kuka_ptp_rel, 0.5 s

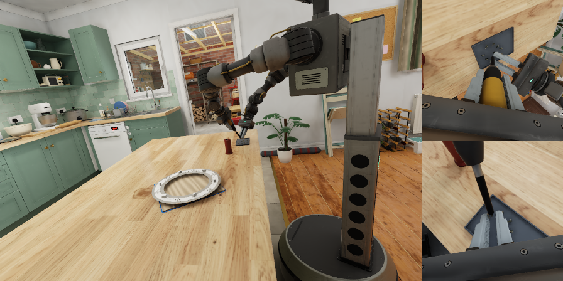R joints 78 25 -122 83 -16 7 -111, 559 -76 48, 11 61 -79, 98 -18 0, 13. L joints 81 15 -100 72 -49 19 -30, 574 4 144, -11 -56 -82, 3 -83 56, 30. Torso joints 787. Base. Camera -186 1061 440, 65 -71 -28, -76 -63 -15

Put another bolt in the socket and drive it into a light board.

R: PTP_REL {A1 0.11, A2 -3.19, A3 3.77, A4 -1.70, A5 -10.67, A6 -2.99, A7 20.30}
L: PTP_REL {A1 1.75, A2 2.56, A3 -0.27, A4 0.67, A5 -1.43, A6 1.51, A7 -1.33}
L: GRIP(1.3)
